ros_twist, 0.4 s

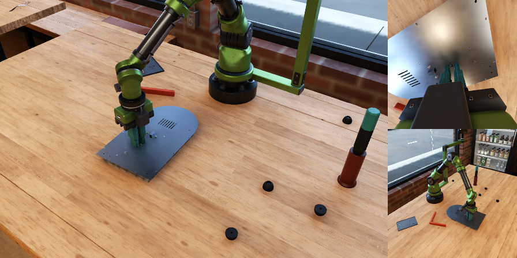R 424 -62 38, 0 0 -100, 98 -19 0, 12. Camera 968 527 720, -63 -45 -63, -58 81 0

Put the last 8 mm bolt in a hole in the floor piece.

twist: {linear: {x: 0.000, y: -0.001, z: -0.001}, angular: {x: 0.00, y: 0.00, z: -0.01}}
gripper: {position: 0.000}
